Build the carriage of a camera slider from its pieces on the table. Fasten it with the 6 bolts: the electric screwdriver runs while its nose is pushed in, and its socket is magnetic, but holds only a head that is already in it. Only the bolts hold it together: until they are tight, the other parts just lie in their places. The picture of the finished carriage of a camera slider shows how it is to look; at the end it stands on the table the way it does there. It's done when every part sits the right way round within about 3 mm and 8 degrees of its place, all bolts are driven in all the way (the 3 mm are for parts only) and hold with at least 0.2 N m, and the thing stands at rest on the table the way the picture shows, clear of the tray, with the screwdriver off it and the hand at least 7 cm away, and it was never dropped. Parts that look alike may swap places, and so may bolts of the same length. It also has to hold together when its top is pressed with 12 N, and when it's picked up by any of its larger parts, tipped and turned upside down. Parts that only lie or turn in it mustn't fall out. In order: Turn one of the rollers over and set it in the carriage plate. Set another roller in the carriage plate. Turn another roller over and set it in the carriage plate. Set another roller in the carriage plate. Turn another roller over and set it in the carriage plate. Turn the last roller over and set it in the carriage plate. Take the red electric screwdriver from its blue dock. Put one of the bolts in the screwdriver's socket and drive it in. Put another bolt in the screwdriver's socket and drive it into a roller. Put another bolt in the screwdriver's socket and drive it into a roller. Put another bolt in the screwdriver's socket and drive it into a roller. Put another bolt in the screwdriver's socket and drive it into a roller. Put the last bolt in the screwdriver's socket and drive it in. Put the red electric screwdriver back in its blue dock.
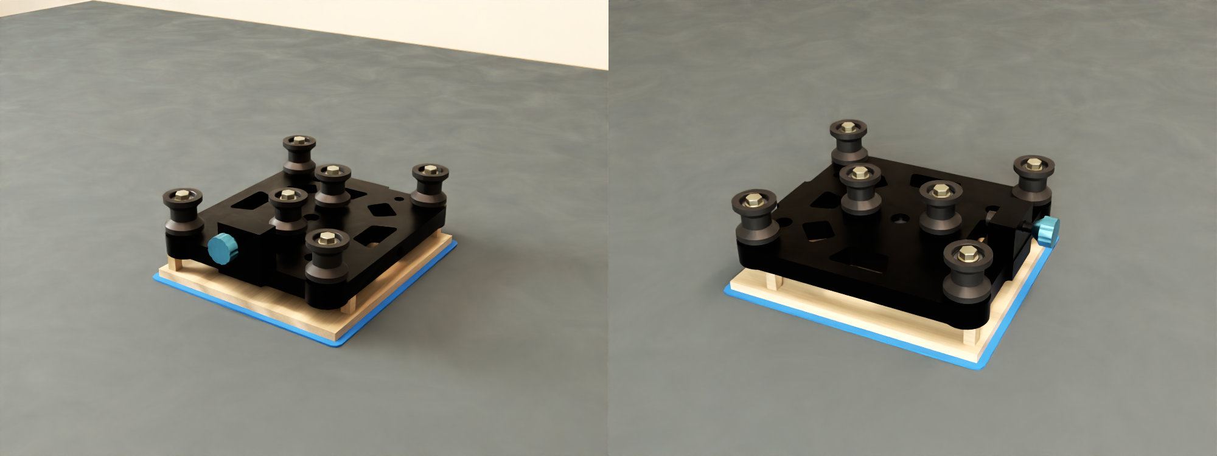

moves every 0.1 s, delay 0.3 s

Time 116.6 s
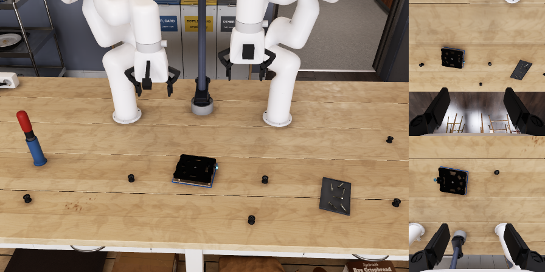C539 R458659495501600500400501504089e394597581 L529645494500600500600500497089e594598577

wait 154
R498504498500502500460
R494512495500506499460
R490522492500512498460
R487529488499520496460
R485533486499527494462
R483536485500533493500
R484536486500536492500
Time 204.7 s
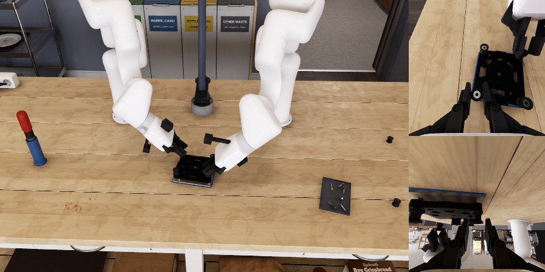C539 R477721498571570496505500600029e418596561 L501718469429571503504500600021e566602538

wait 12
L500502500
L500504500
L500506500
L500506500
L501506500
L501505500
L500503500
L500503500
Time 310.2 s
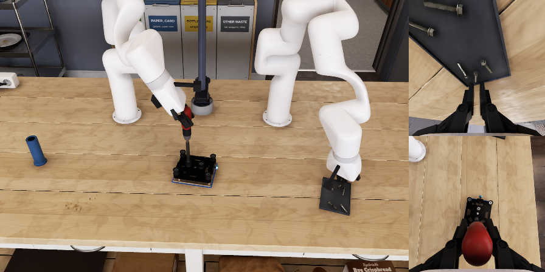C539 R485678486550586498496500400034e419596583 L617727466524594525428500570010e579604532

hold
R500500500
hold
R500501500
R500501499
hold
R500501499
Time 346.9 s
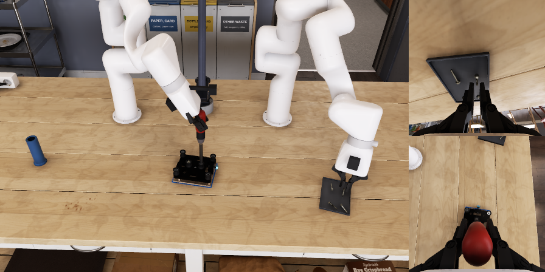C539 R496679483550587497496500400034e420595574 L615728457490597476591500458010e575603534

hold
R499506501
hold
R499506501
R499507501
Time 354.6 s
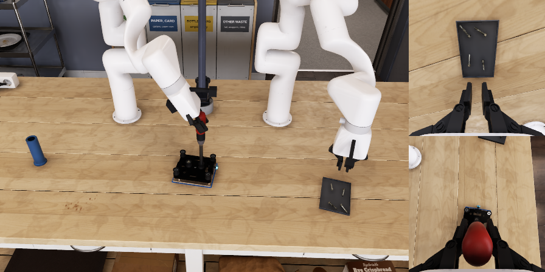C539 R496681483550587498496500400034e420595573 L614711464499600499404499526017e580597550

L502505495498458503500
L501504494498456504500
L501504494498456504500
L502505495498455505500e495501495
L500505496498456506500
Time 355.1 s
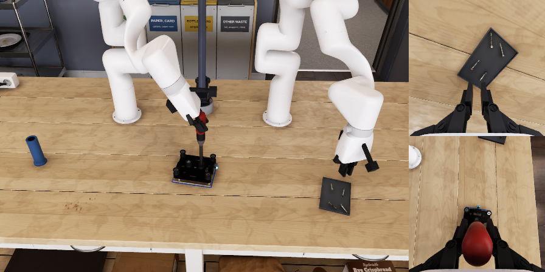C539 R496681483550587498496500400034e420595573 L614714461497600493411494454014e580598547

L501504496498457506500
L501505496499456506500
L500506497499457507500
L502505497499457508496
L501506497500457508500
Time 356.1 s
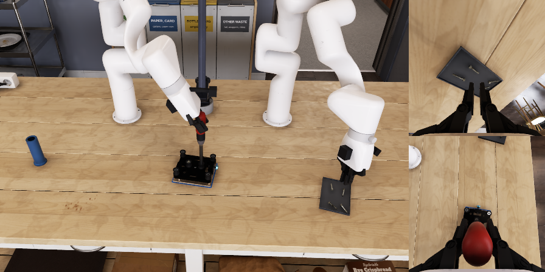C539 R496681483550587498496500400034e420595573 L615719457492598480555488418010e576600541

L500509498500476507500e493504490
L501512500501484504500
L499512499500492502500
L500510500
L500507501500499500500
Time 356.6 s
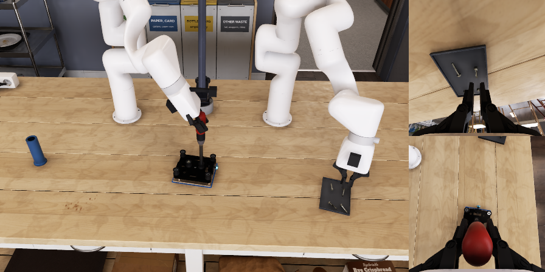C539 R496681483550587498496500400034e420595573 L615724456490597477591499459010e573602536

L499502500500500500500
hold
hold
hold
hold
hold
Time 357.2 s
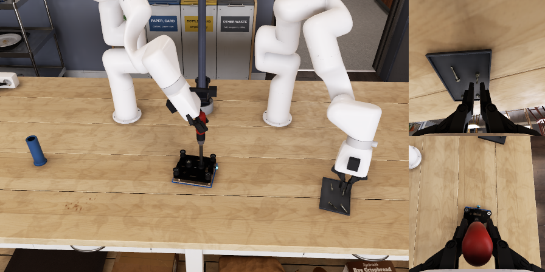C539 R496681483550587498496500400034e420595573 L615727456490597476592500462010e573603534

hold
L500497500500500500504
L500488500
L501480500500503499500
L500478501500514496500
L499481503500527493500
L499487503499536491500
L499492503500542490500
L499493503500545490503
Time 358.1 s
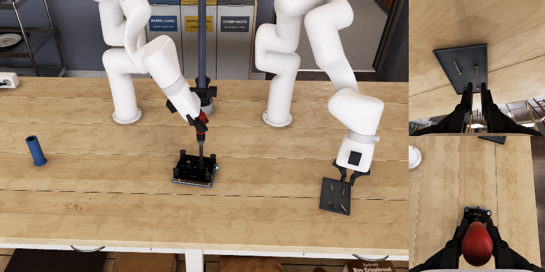C539 R496681483550587498496500400034e420595573 L615719457491597477586496449014e575600542

L500494502500544490503
L500495503500545491503
L498496503501545492503
L500496503501545492494
L499496503501545493500
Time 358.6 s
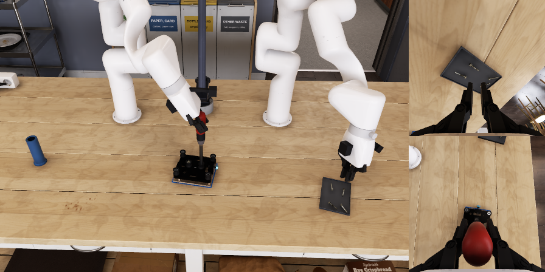C539 R496681483550587498496500400034e420595573 L615715459494598483521485403016e578598546

L499497503501544494500
L500497504501545494505
L498497504502546494500
L499497505502544495500
L498498505502545496500
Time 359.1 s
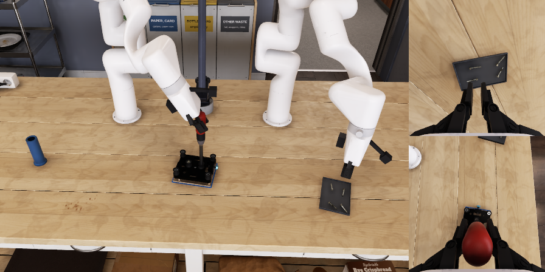C539 R496681483550587498496500400034e420595573 L614713461495599490439489421012e579598548

L499498506502544496500
L499498506502539497500
L498499505503534498500
L499499505503529498500
L499498504502522499500
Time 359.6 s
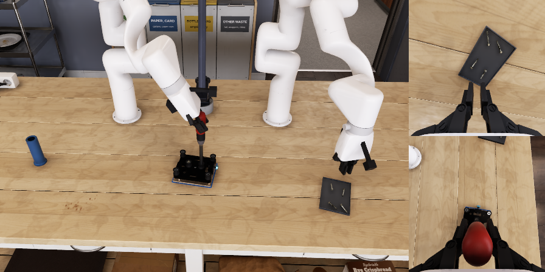C539 R496681483550587498496500400034e420595573 L614711463498600495400498492012e580597550

L500498504501516500500
L499499503501510500500
hold
L500500500500501500500
hold
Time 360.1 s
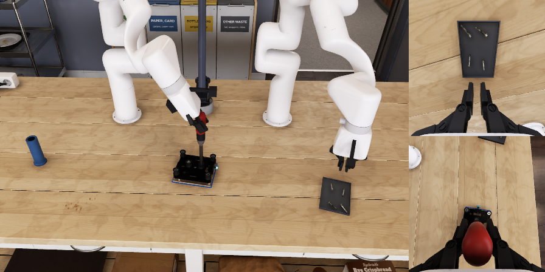C539 R496681483550587498496500400034e420595573 L614711465499600499406500535012e580597551

hold
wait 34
L500500500500500500505
L500501499500494500500
L501503497499486500500
L501505495498476501500
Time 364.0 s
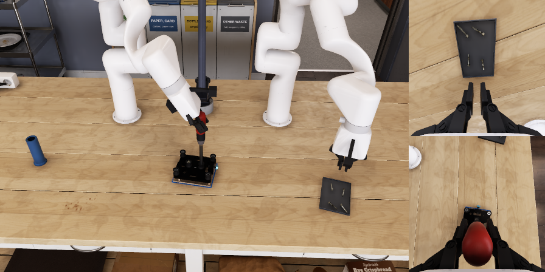C539 R496681483550587498496500400034e420595573 L613711465499600500407500537012e580597551

L502505494498467502505
L502505493498461503505
L502505494497458503500
L501505494497456503497
L501505495498456504500
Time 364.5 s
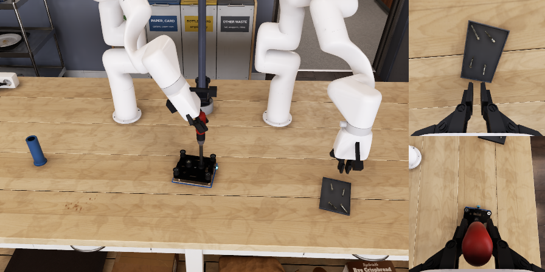C539 R496681483550587498496500400034e420595573 L614713463498600497400498497017e579598548

L501504495498456505500e495502494
L502504496498456506500
L500504496498457506500
L501506497499456506500
L501505496499458507500
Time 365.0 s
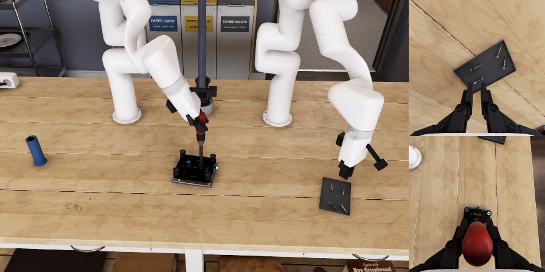C539 R496681483550587497496500400034e420595573 L615715460496599490435490424014e578598545

L500505496500457508496
L501506497500456508500
L500506496500457508500
L502507498500457509500
L500507497500459510500
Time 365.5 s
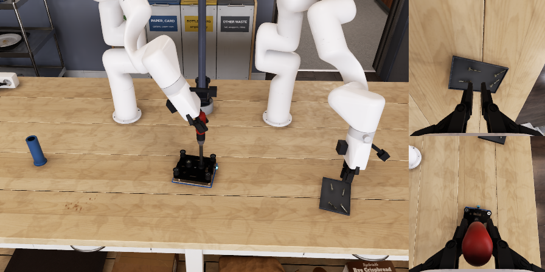C539 R496681483550587497496500400034e420595573 L614718458493598484513485402013e576599542

L501507498500462509500
L500507498500467508500
L500510499501474507500
L499512499501482505500e493506488
L500511499500490503500
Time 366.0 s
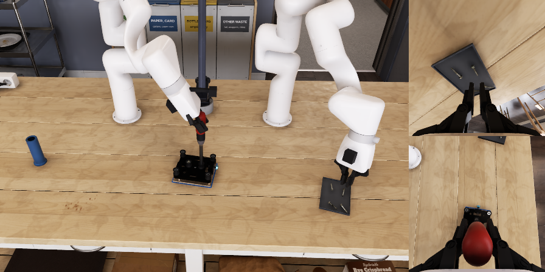C539 R496681483550587497496500400034e420595573 L615721456491597478580494440010e574601538

L500510500
L501507500
hold
hold
hold
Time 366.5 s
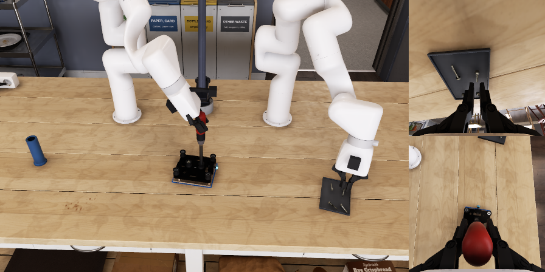C539 R496681483550587497496500400034e420595573 L615727456490597476592500461010e572603534

hold
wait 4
L500496500500500500504
L500487500
L501480500500504498500
L500478501500515496500
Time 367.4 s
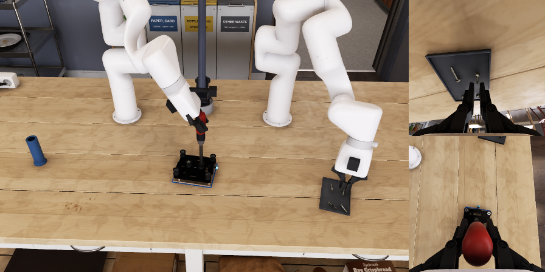C539 R496681483550587498496500400034e420595573 L615727456490597476592500460010e572603534

L499482503500527493500
L499487503499537491500
L498492503500542490500
L499494503500543490500
L500495503500544491503
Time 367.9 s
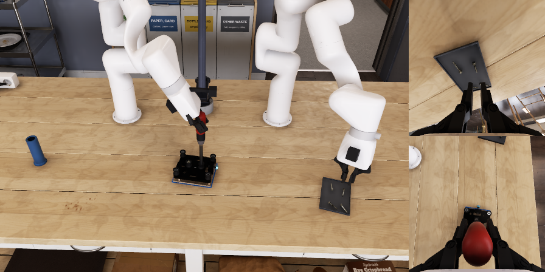C539 R496681483550587498496500400034e420595573 L615717457491597479570491429014e575599543

L500496504500545491503
L499495502500544491497
L499496503501544492500
L498496503501546493500
L500496504501544494500
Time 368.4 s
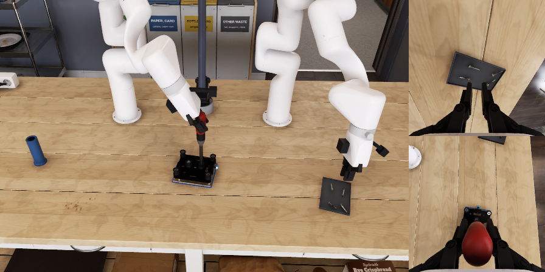C539 R496681483550587497496500400034e420595573 L615714459494599485493485401016e578598546

L499497504501544494500
L499497504502545494500
L499497505502544495500
L498497505502544496500
L500498506503542497500
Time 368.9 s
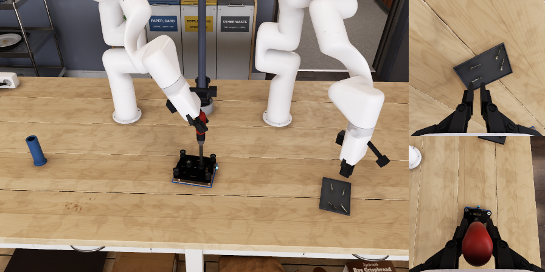C539 R496681483550587497496500400034e420595573 L614713461497600492419493442012e579598548

L498499505503539497500
L499498505502533498500
L499499506502528499500
L499498504502522499500
L498499503501515499500
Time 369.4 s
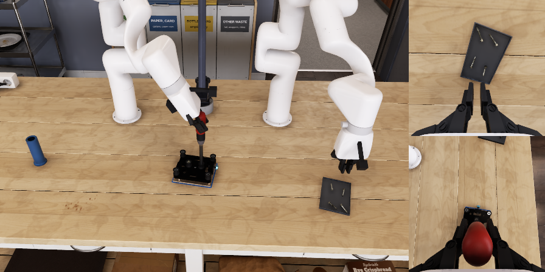C539 R496681483550587498496500400034e420595573 L614711464499600498401499513012e580597550

L499499502501509500500
L500500502501504500500
hold
hold
hold
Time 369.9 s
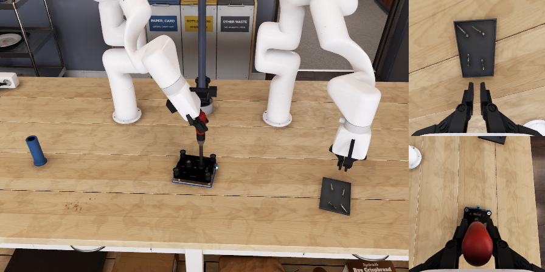C539 R496681483550587497496500400034e420595573 L613711465500600500407500538012e580597551

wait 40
L500500500500500500505
L501501499499495500500
L501503496499487500500
L501505495499477501500
L501505494498467502497
L503505494497461503500
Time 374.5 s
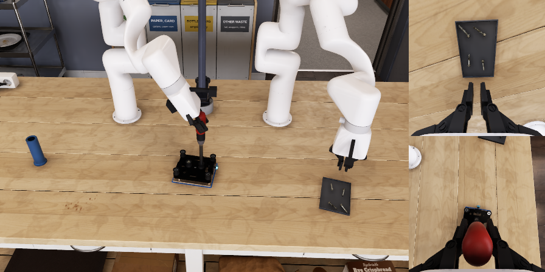C539 R496681483550587497496500400034e420595573 L614711465500600499404500529017e580597550

L502505494497458503500
L502505494497457503500e495502494
L500505495498457504500
L501505496498456505500
L501504495498455506500
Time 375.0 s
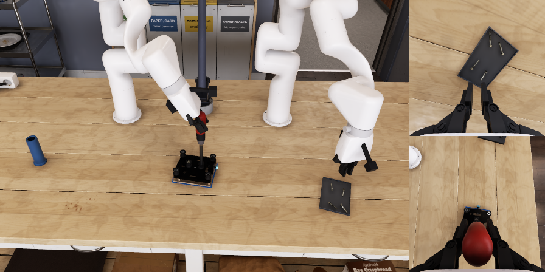C539 R496681483550587497496500400034e420595573 L614714462497600493409495458014e578598547

L501505495499457506500
L501504496499456506500
L502504496499456507500
L501505496499457508496
L500506497500457508500
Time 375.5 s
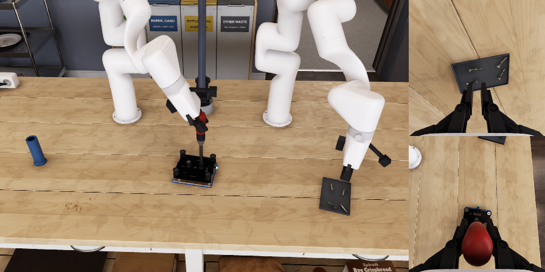C539 R496681483550587498496500400034e420595573 L615716459495599487471486405014e577599544

L500506497500457508500
L501507497500457509500
L501507498500458510500e492504492
L500506498500462509500
L500507498501465508500
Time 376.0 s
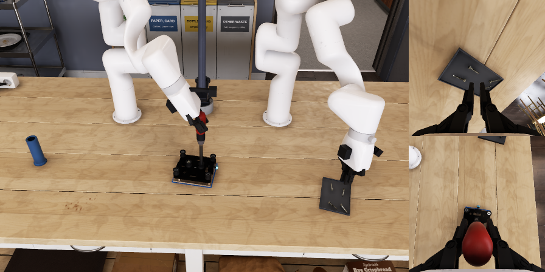C539 R496681483550587498496500400034e420595573 L615720457492598481552488415010e575600540

L501509499501473507500
L500511499500481505500
L500512499500489503500
L499512500
L500508500
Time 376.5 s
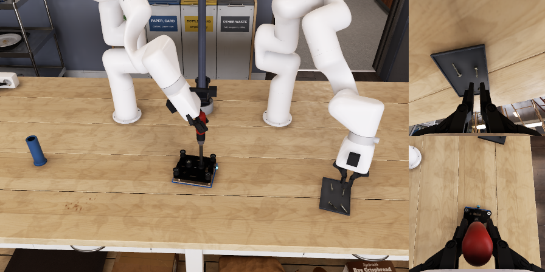C539 R496681483550587498496500400034e420595573 L615724456490597477590499457010e571602536

hold
hold
hold
hold
hold
hold
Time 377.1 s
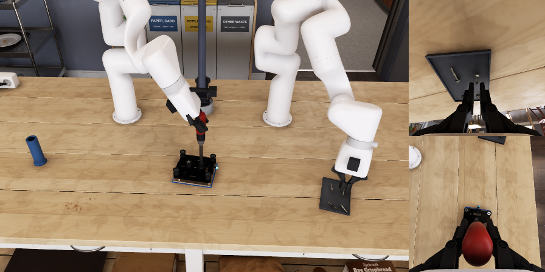C539 R496681483550587497496500400034e420595573 L615727456490597476592500460010e571604533

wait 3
L500498500500500500504
L500490500
L500481500500502500500
L500477501500512497500
L499480503500523493505
L499486503499534491505
L499491503499541490500
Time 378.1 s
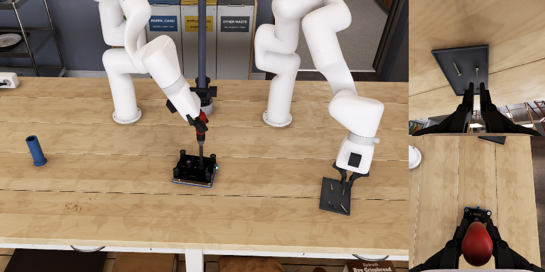C539 R496681483550587497496499400034e420595573 L615721456490597477588498453010e573601539

L501493502500544490497
L499495502500544490500
L500496503500544491500
L500496504501544492500
L499495503501545492500
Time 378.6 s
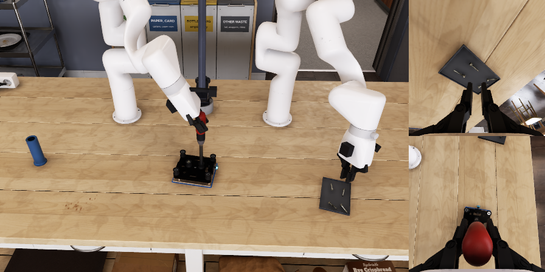C539 R496681483550587497496500400034e420595573 L615715458493598482531485406012e576599545

L498496503501544493500
L499497504501544494500
L500496504501544494500
L499497504501545494500
L498497504502545495500
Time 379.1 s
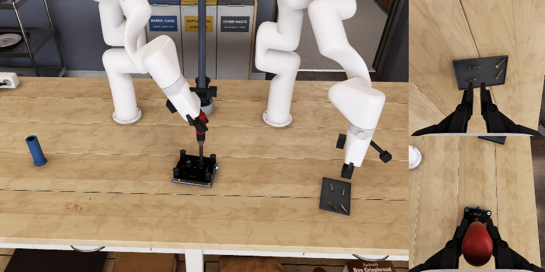C539 R496681483550587497496500400034e420595573 L614713460495599489449488415012e578598547

L499498506502545496500
L499497505502545496500
L499499506503540497500
L498499505503536497500
L499498505502529498500
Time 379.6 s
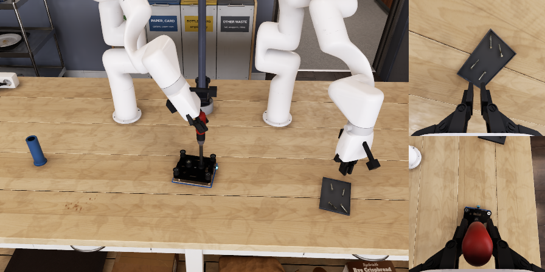C539 R496681483550587497496500400034e420595573 L614712463498600495402497482012e579597549

L499498505501522499500
L499499503501517500500
L499499502501511500500
L500499501
L500500501501501500500
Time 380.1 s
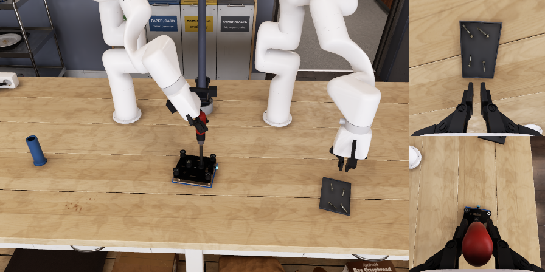C539 R496681483550587498496500400034e420595573 L614711465499600499406500533012e580597551

hold
L500500500500500500500
hold
hold
hold
hold
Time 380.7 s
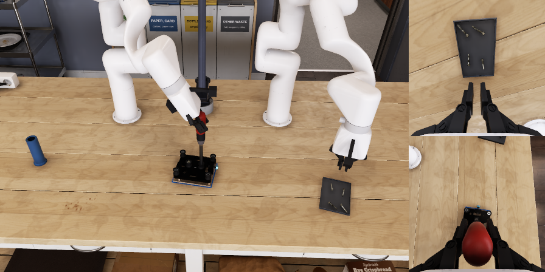C539 R496681483550587497496500400034e420595573 L614711466499600500407500537012e580597551

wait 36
L500500500500499500505
L501501498499493500500
L501503496499484500500
L501505495498474501500
L501505493497465502497
L502505494498460503500
L502505494498458503500
L502504494497456504500e494502494
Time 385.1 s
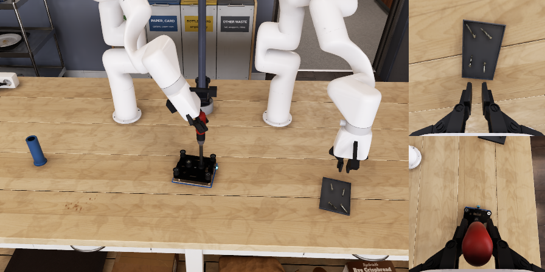C539 R496681483550587497496500400034e420595573 L614712464499600497400499508017e579597549

L500505495498457505500
L501505496498456505500
L501504496498457505500
L501505496499456506500
L500505495499456507500
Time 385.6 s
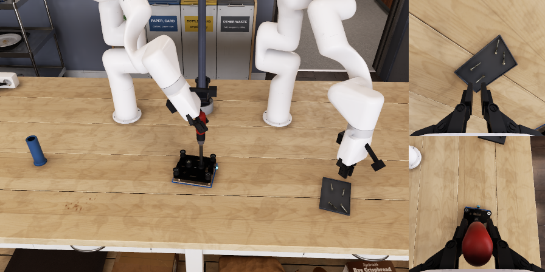C539 R496681483550587497496500400034e420595573 L614715461496600491426491434014e577598545

L501505496499457507500
L501506497500456507496
L501505497500457508500
L500506497500458509500
L501507497500457509500
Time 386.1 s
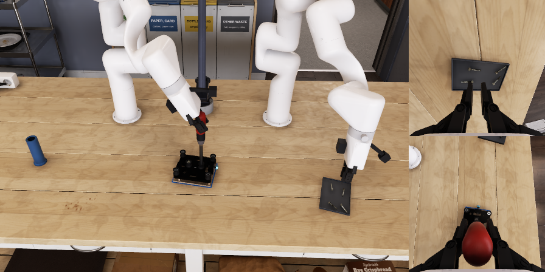C539 R496681483550587497496500400034e420595573 L615717459494599485500485401014e575599542

L500507497500458509500
L501507498500462509500
L500508498500468509500
L500510498501476507500
L501512499501483504500
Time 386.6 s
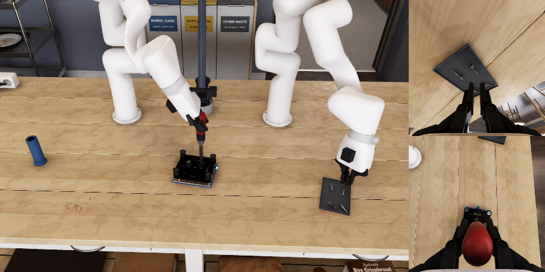C539 R496681483550587497496500400034e420595573 L615721457491597479573492432010e572601538

L500511500500492502500
L499510501e495505492
L500506500500500500500
hold
hold
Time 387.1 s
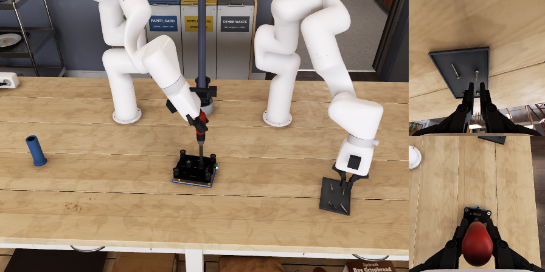C539 R496681483550587497496499400034e420595573 L615726456490597476592500460010e570604533

hold
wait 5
L500500500500500500504
L500493500
L500483500
L500477501499508497500
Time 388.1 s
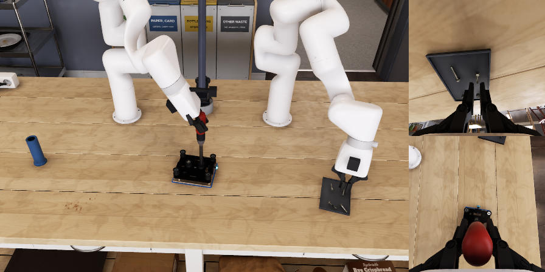C539 R496681483550587497496500400034e420595573 L615727456490597477592500460010e570604532

L500478503500520494500
L499484503500531492500
L500490503499540491500
L499494503500544490500
R499508502 L499495503500544490503
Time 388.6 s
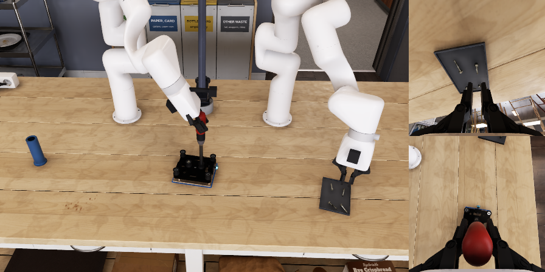C539 R496681483550587498496500400034e420595573 L615718457491597478582494443014e573600542

L499494502500544491500
L500496504500545491500
L499495503500545492496
L499496504501545492500
L499497503501544493500
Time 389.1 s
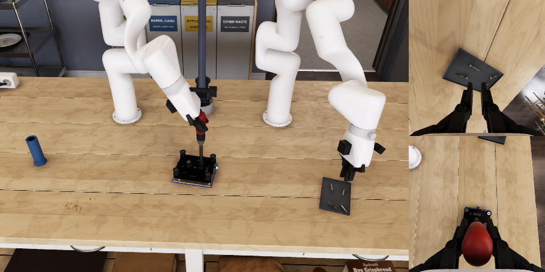C539 R496681483550587497496499400034e420595573 L614715459493598484512485402018e576598545

L499497503501545494500
L499497503502545494500
L499497504502544494500
L498498505502544495500
L500498506502545496500
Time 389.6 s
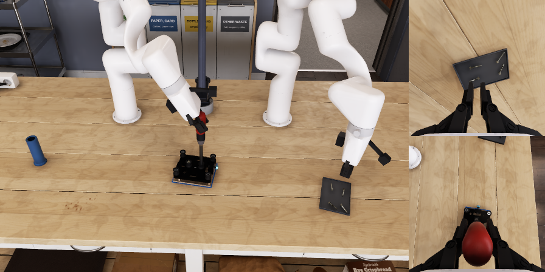C539 R496681483550586497496499400034e420595573 L614713461496599490432490428012e578598548

L498498505503541497500
L500497505503537498500
L499498505502531499500
L499499505502525499500
L499500504502519499500
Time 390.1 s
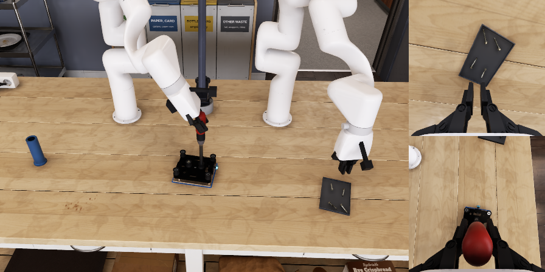C539 R496681483550586497496500400034e420595573 L614711463499600497400499500012e579597549

L499499503501513499500
L500499502500506500500
L500500501500502500500
L500500500
hold
